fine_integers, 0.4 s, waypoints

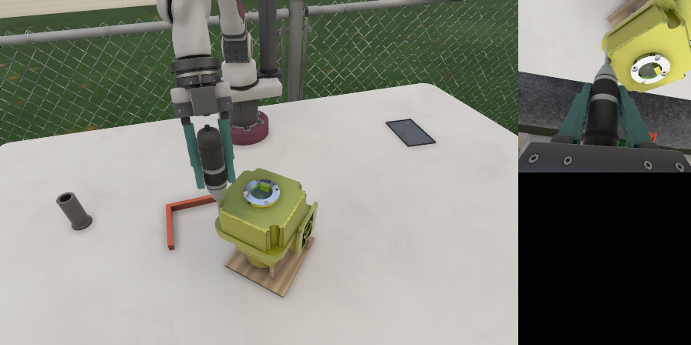R 520 -127 262, 43 0 -90, -8 100 -4, 36. Camera 866 -125 561, -74 15 -65, 22 97 -4
52011,-12690,26232,-1184,26901,-289,3640

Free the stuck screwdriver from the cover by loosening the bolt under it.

51931,-12618,25565,-1459,26990,-1236,0
